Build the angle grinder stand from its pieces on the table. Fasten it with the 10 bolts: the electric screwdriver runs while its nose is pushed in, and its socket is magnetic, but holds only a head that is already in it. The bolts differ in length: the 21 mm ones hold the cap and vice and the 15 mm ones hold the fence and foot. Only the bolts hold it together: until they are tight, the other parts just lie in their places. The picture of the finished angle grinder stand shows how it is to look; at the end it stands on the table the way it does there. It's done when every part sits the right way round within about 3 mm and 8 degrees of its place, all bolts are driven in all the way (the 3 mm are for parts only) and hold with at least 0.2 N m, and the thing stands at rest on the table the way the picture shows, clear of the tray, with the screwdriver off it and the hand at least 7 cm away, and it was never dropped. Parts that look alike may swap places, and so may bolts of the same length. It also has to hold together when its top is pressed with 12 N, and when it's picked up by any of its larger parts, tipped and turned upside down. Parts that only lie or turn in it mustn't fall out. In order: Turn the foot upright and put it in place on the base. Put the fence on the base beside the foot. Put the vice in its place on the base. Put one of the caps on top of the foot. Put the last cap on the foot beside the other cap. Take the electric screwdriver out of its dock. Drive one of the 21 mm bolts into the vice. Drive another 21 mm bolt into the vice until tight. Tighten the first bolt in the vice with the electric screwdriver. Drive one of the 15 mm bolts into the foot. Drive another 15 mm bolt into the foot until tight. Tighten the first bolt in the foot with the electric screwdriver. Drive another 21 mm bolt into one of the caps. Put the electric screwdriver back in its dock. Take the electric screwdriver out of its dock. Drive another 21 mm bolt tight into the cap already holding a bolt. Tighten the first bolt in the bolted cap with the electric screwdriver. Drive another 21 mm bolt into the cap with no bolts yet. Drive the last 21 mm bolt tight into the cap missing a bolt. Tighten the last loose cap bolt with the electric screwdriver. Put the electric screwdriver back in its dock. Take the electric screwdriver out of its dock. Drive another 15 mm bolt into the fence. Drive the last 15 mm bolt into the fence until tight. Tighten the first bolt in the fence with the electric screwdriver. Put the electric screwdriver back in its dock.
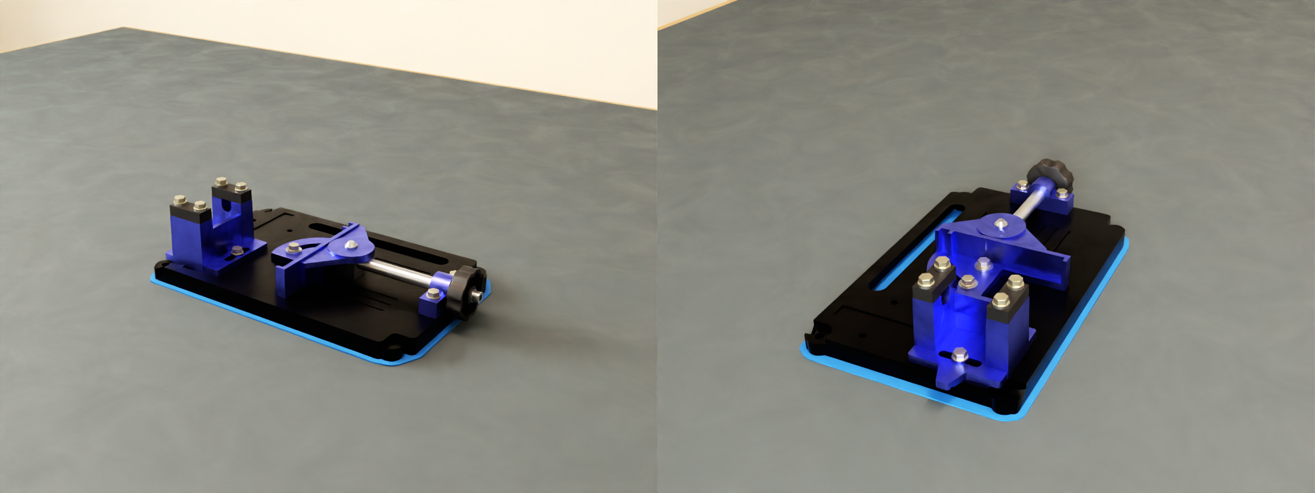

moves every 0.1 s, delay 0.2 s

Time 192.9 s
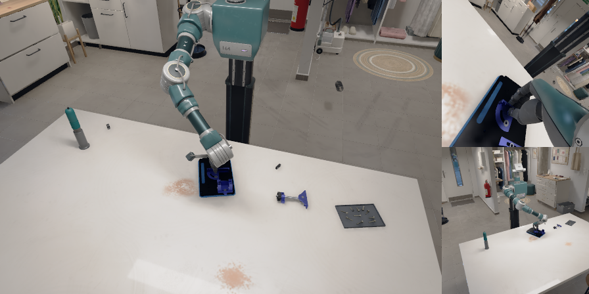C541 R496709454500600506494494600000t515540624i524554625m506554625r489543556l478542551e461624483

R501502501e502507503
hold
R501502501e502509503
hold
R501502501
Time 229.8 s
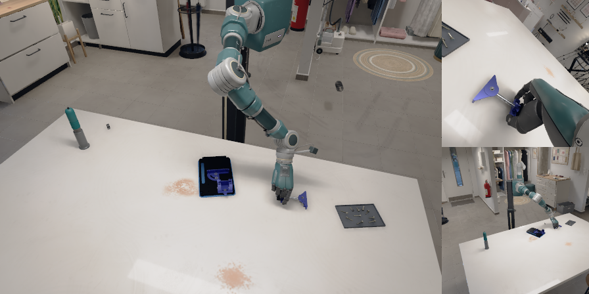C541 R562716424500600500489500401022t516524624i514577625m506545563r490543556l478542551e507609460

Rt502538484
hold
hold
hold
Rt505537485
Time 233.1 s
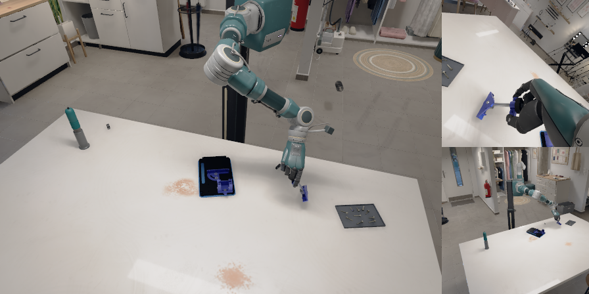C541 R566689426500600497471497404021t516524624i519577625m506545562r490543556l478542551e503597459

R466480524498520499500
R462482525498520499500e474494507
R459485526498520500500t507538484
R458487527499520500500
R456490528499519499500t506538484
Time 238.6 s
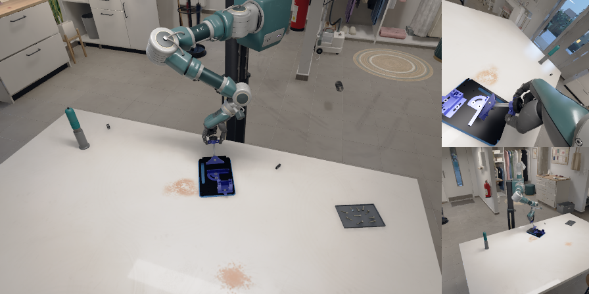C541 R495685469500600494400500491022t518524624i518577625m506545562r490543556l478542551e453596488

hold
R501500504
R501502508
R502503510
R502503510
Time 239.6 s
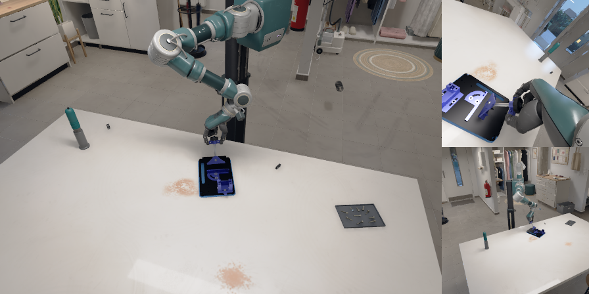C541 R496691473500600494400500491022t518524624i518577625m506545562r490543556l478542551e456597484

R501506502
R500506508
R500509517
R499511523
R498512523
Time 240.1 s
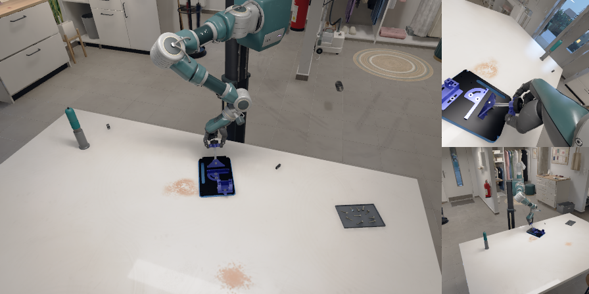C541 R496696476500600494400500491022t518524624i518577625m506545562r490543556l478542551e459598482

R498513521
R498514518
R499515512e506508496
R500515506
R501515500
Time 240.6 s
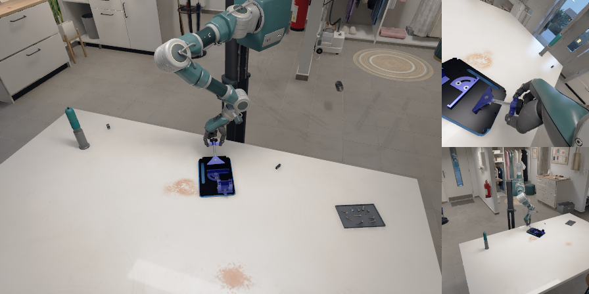C541 R495703485500600493400500491022t518524624i518577625m506545562r490543556l478542551e463601478

R502514494
R502512492
R501509492
R501507492
R501505493
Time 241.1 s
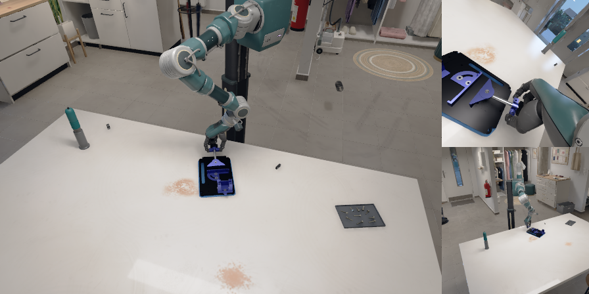C541 R496710482500600494400500491022t518524624i518577625m506545562r490543556l478542551e467604475

R501503495
R501502496
hold
Rt504538484
R500499501
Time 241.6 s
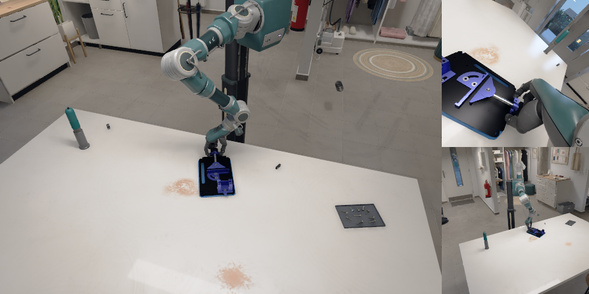C541 R496712479500600494400500491022t518524624i518577625m506545562r490543556l478542551e468605475

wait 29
Rt505538484
hold
hold
hold
Rt503538484
Rt502534487i501464488
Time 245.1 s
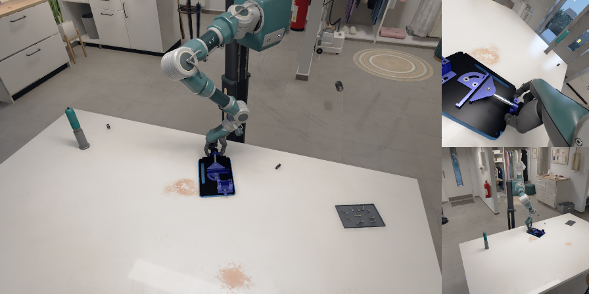C541 R496712479500600494400500491022t520524624i519577625m506545562r490543556l478542551e468605475

R500501503500501502500t502528490i500470491
R500501503500502503500t501524493i501476494
R500502502t499521494i503480496
R500501499t498518496i503482497
R500501499500500501500t497516496i503483497
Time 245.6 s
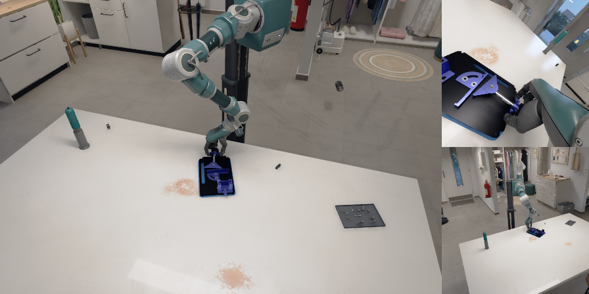C541 R496712479498600494400497493022t521524624i514576625m506545562r490543556l478542551e470606474

R500501500t497515497i502484498
Ri502485498
R500501501t498514497i502486498
hold
R500501501t499513497
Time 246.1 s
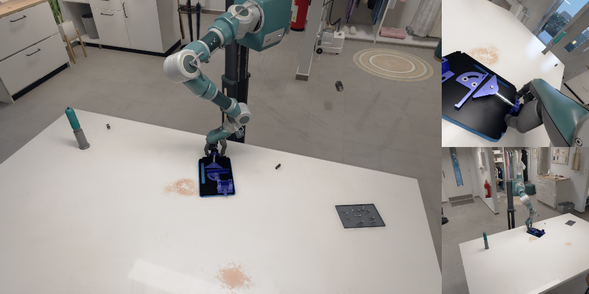C541 R496713479497600494400496493023t518523625i514577625m506545562r490543556l478542551e471607473

R500501502i502486498
R500499501t499512497i502487498
Rt498512497
R500499501t498513497
hold
hold
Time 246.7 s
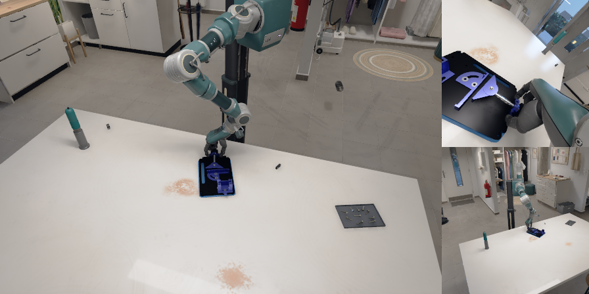C541 R495713479497600494400497493023t516523624i515577625m506545562r490543556l478542551e471607473

hold
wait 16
Rt499512497
hold
Ri502487498
hold
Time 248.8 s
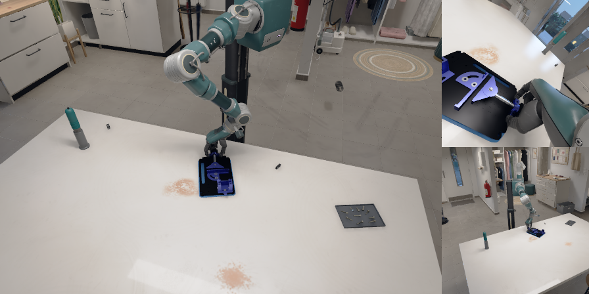C541 R495713479497600494400496493023t515523624i515577625m506545562r490543556l478542551e471607473

Rt501513498
hold
hold
hold
hold
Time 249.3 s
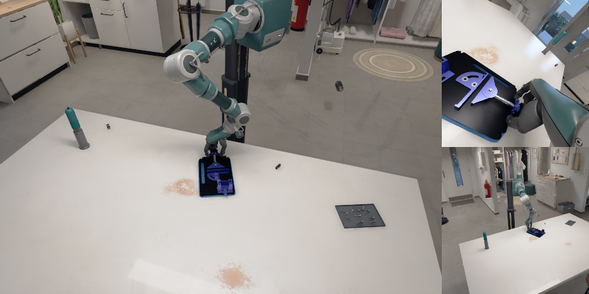C541 R495713479497600494400497493023t514523624i515577625m506545562r490543556l478542551e471607473

hold
hold
hold
hold
Rt502513497
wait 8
R501497501500498500500
R501496500
R501497499500498500500
R502499498
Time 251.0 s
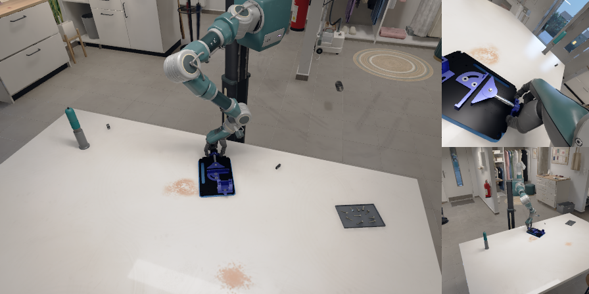C541 R496713479497600494400497491023t515523624i516577625m506545562r490543556l478542551e470606474

R501501499
hold
R500502502
hold
R500501501
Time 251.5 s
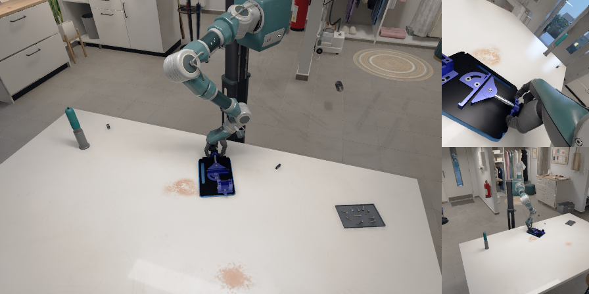C541 R496713478497600494401497490023t515523624i516577625m506545562r490543556l478542551e471607473

R500501501
R500502501
R500499501t501512498
hold
hold
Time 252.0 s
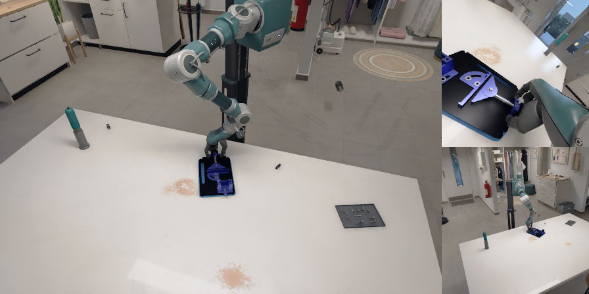C541 R496713478497600494401497490023t516523624i516577625m506545562r490543556l478542551e471607473

Rt501513497
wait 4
Rt501511498i500489498
Rt500505499i500495499
Rt500499500i500501500
Rt500499500
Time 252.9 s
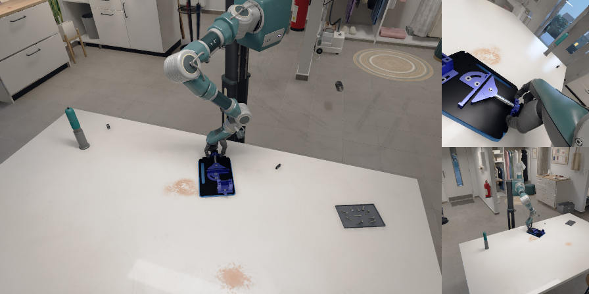C541 R496713478497600494401497490024t515522624i515577625m506545562r490543556l478542551e471607473

Rt500498500i500501500
Rt500498500i500502500
Rt500493500i500505500m500499502r500499502l500499502
Rt500492500m500499506l501497503
Ri500501500r501498506l500498505
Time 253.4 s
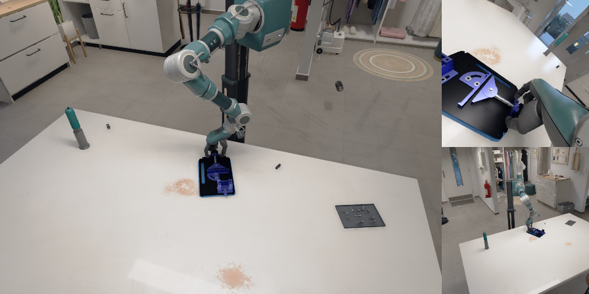C541 R496713478497600494401497490028t515520624i515580625m506545563r489543556l478542551e471607473

Rm500500506r501498507l500499505
Rm500500506r500499506l500500505
Ri500499500r500500504
Rm500500503l500500502
R500498501
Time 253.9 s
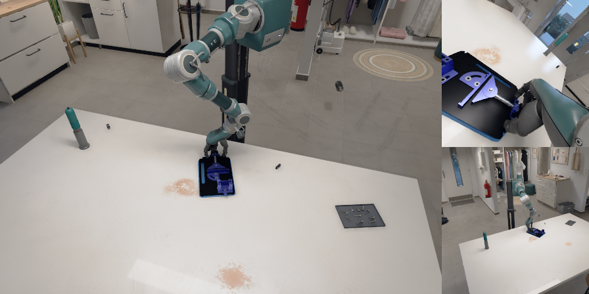C541 R496713478497600494401497490035t515512624i515582625m506544573r490540565l479539559e471607473

hold
R500498502
hold
hold
hold
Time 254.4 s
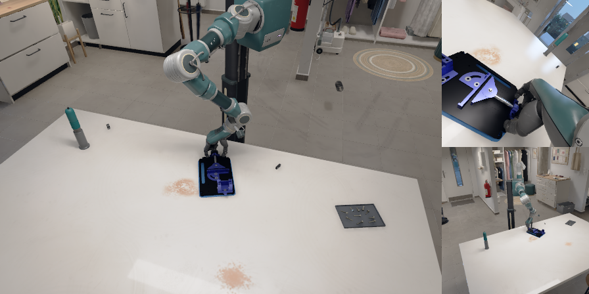C541 R496713478497600494401497490035t515512624i515582625m506544574r490540566l479539559e470606474

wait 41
R501498501
R500494501
R500488501
R500482501
R501477502
R500473502
R500474501
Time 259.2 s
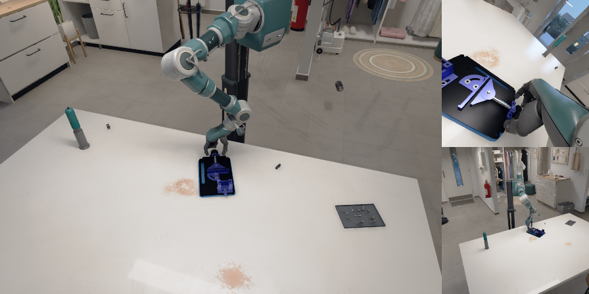C541 R496707478497600494401497490035t515512624i515582625m506544574r490540566l479539559e466603476

R500484501
R500494501
hold
hold
hold
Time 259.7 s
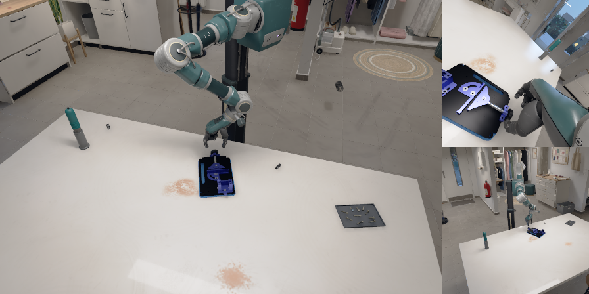C541 R496699478497600494401497490035t515512624i515582625m506544574r490540566l479539559e462600479

hold
Rt500498500i500502500
Rt500492501i500509501
Rt500484500i500517500
Rt500480499i500519498
Rt500484498i500514498
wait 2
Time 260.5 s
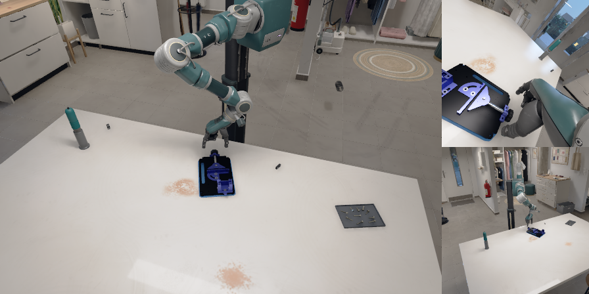C541 R496699478497600494401496490064t515493624i515601625m506544574r490540566l479539559e462600479

hold
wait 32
R504500501
R511500499502498501500
R521500497503495501500
R531500496505493501500
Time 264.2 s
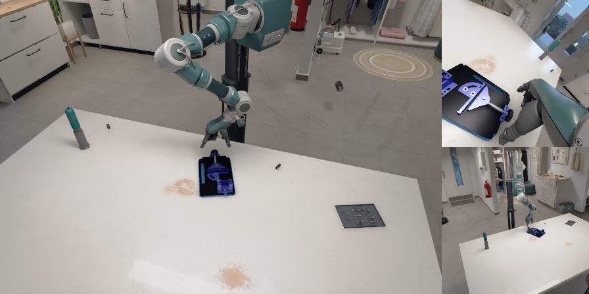C541 R497699478497600494401496490070t515488623i515604624m506544574r490540566l479539559e464601478

R539499495506491502500
R546497493508490503500
R549496492508489503500t500504501i500496501e542509477
R551496491508488502500t500509501i500490501
R551497491508487502500t500512501i500488501
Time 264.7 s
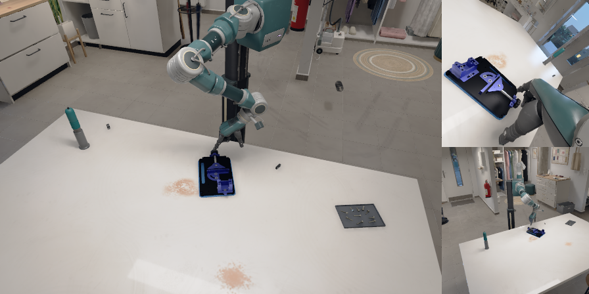C541 R515698475493600504403495476070t515488623i515604624m506544574r490540566l479539559e480607468

R552498492508487503500t500512499i500492499
R553499492508487503500t500511494i500491491
R552501492507487502500t500511487i500490485
R549503492507486502500t501511484i501490484
R547507492507486502500t500509488i501491490
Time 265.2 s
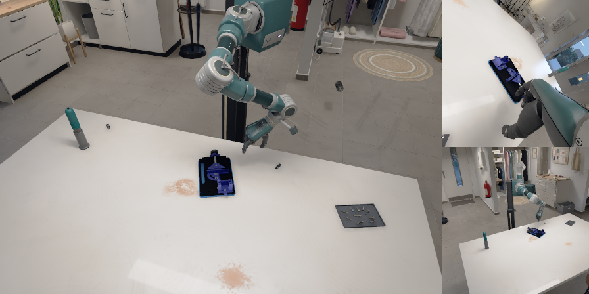C541 R541698471486598516411495454042t515507621i515584621m506544574r490540566l479539559e505610460

R543511493506487502500t499502498i500500499
R536516495505488501500t500503499i501497498m500500499r500500499l500500499
R526519497504490501500t501508497i501493497m500500497r500500497l500500497
R514520498503492501500t501510495i501491496l501500497
R506520499501495500500t501507497m500500497r500500497
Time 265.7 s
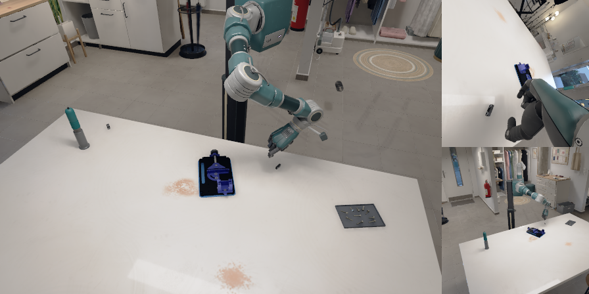C541 R562703467478595523424498435027t516517608i516575608m506544573r490540565l479539559e524615460

R501517499t500497501i499504502m500500503r500500502l500500502
R500513500500499499500r500500502
R500506501
Rr500500502l500500501
Rl500500501
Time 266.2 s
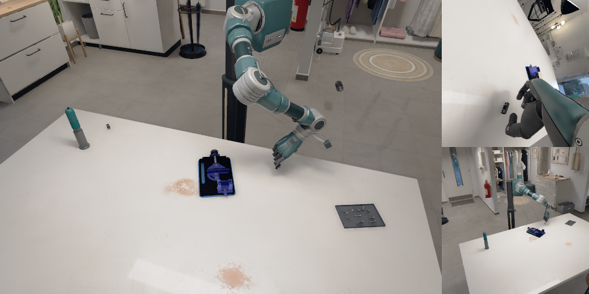C541 R564712466476594524428500430022t517521606i516573608m506544574r490540564l479539558e528619462

hold
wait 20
R500500501500500501500
R500502501504500505500
R500505502509499509500
R500506501511499512500
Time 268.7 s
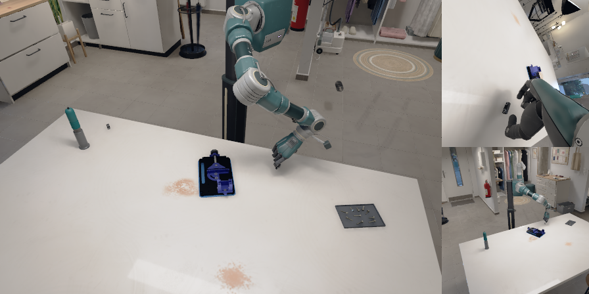C541 R564712466474593526428499430023t517520607i516574608m506544574r490540566l479539560e529620462

R500507502512498512500
R499507501512498512500
R498507502511498512500
R498507502511499512500
R499507502511499511500
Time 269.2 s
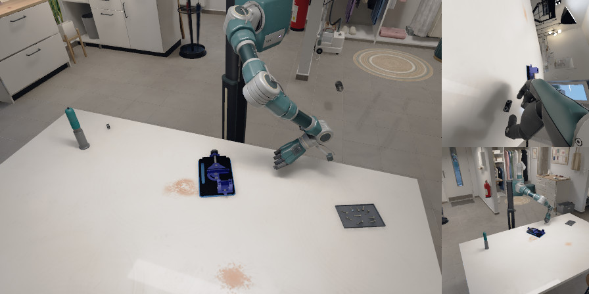C541 R563715467457580541430499428023t517520607i516574608m506544574r490540566l479539560e536624465

R500504501507499507500
hold
hold
hold
hold
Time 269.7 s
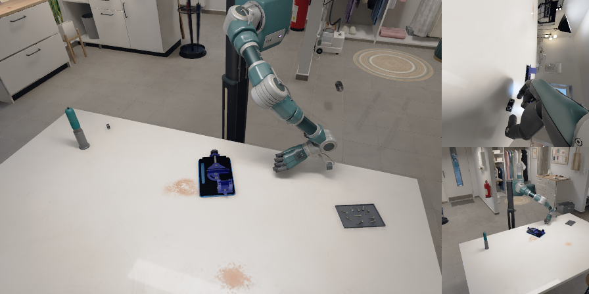C541 R563717467446568550431499427023t517520607i516574608m506544574r490540566l479539560e544629469

hold
R500501501
R500503501
R499505502
R500505502
R500504502
R500503502
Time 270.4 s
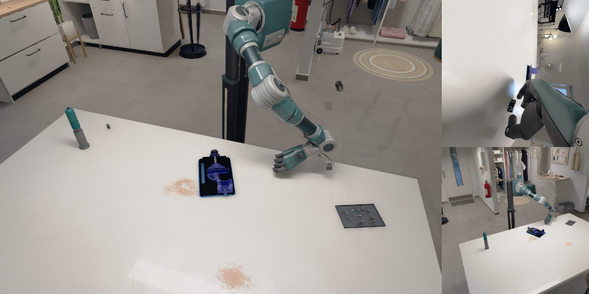C541 R562718467447568550431499427023t517520607i516574608m506544574r490540566l479539560e544630470

R499502501
R500502501
R500502501
R500502502
R500502501
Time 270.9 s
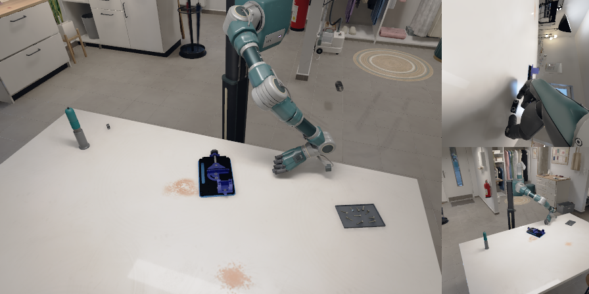C541 R562720467447568550431499427023t517520607i516574608m506544574r490540566l479539560e545631470

R500499501
hold
hold
hold
hold
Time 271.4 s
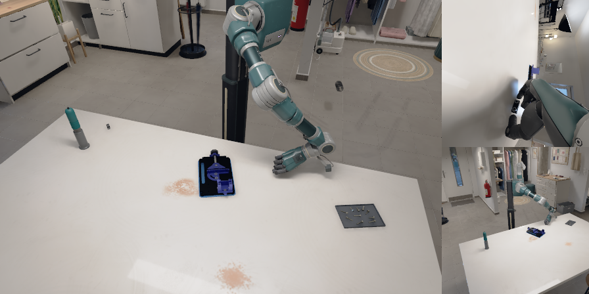C541 R562720467447568550431499427023t516520606i516574608m506544574r490540566l479539560e545631470

hold
Rt501500500
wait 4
Rt501505500i501495500
hold
Ri501495500
Ri500495500
Rt500502500i500495500
Ri500495500
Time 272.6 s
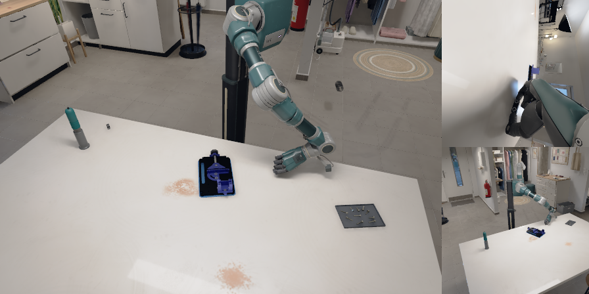C541 R563720467447568550431499427016t517525606i517568608m506544574r490540566l479539560e545631470

Rt500499500i500499500
Rt500501499i500497498m500500499r500500499l500500499
Rt501504498i501495497m500500497r500500497l500500497
Rt501506498l501500497
Rt501506499i501493498m500500497r500500497
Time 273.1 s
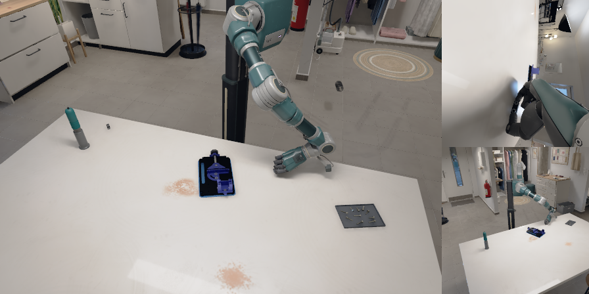C541 R562720467447568550431499427014t517525606i517565608m506544574r490540566l479539559e545631470

Rm500500497r500500497l501501498
Rm500500497l500500498
Rm500500497r500500497l500500498
Rm500500497r500500497l500500498
Rm500500497l500501498
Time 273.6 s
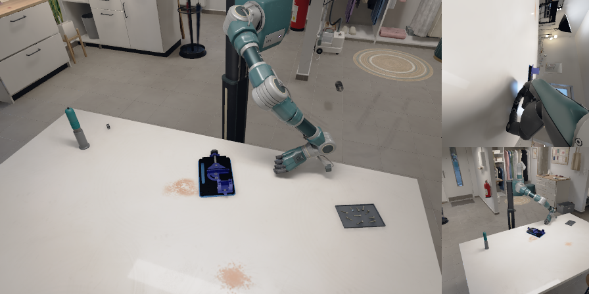C541 R563720467447568550431499427013t517527607i517565608m506544569r490540561l479540555e545630470

Rm500500497r500501497l500501498
Rm500500497l500501498
Rm500501498
Rr499501499l500501499
Rm500501499
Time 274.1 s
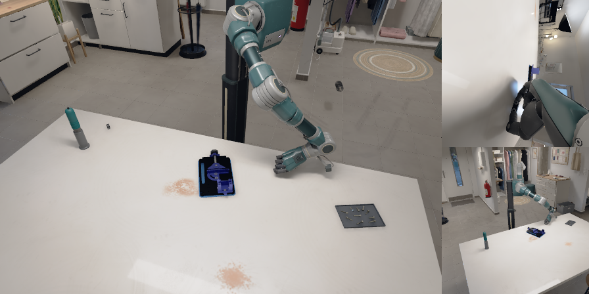C541 R563720467447568550431499427013t517527607i517565608m506545563r490542556l479541551e545630470

Rr499502499
hold
hold
hold
hold
hold
hold
Rt500505498
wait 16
R499499502
R499495502
R500489501
R502482499
R506479496500500499500e502483493
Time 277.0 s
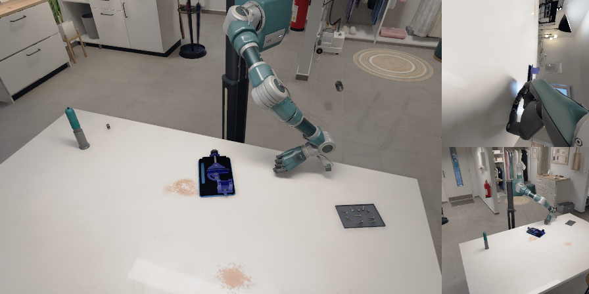C541 R562718467447568550431499427013t517527607i517565608m506545563r490543556l478542551e544629469

R513477487499499497500
R520476478498498496500
R524473469497497494500
R524471465497496492500
R522469462496496490500
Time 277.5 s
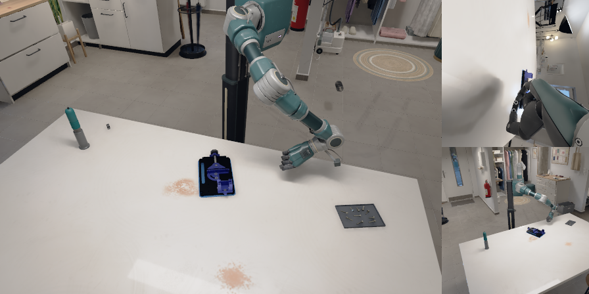C541 R570707459449572547433501426013t517527607i517565608m506545563r490543556l478542551e546620466

R518469462496495489500
R514469460495494487500
R509469460495494485500e483472489
R503469460494493484500
R497470462494493483500
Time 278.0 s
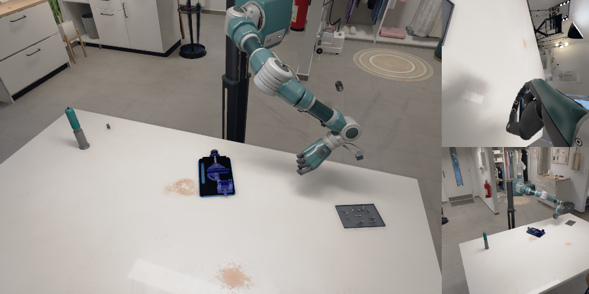C541 R579692438462584538441509420013t517527607i517565608m506545563r490543556l478542551e542608462

R491474466493493482500e456484490
R486478469493493482500
R481481472493492482500
R477482474494492483500
R474485479494493483500
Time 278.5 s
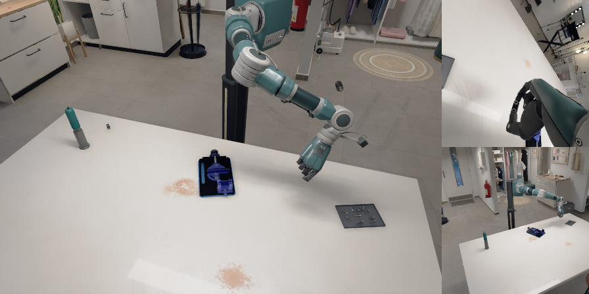C541 R575680419486596524456516411013t517527607i517565608m506545563r490543556l478542551e520598458

R471488483494493482500
R467491486493493482500
R463494489493492482500i501493496
R459497493494492482500
R456499497494493482500
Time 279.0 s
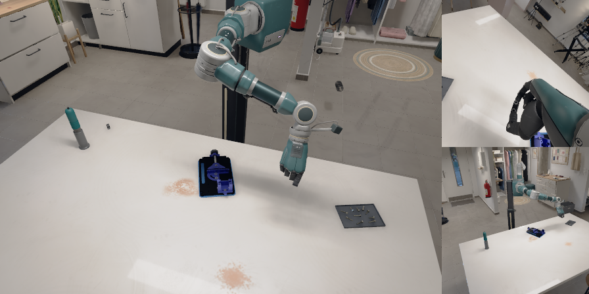C541 R560675410513598513474516405013t517527607i517565608m506545563r490543556l478542551e489596463

R454503502494493483500
R452507507494493483500
R450512512494493483500i501493497
R449515517494493483500
R451518521494493484500
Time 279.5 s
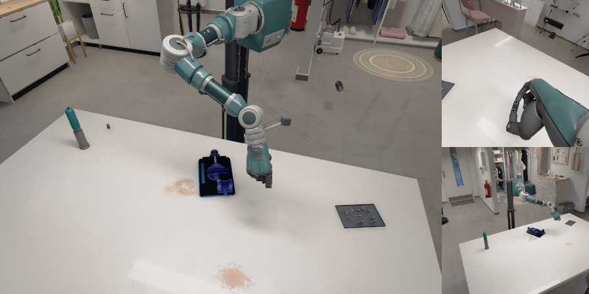C541 R538678410540591507491512401013t517527607i517565608m506545563r490543556l478542551e461597479

R453519523495494486500
R457521526496495488500
R459522529496496489500e491490512
R461524532497496490500
R464524532497497491500
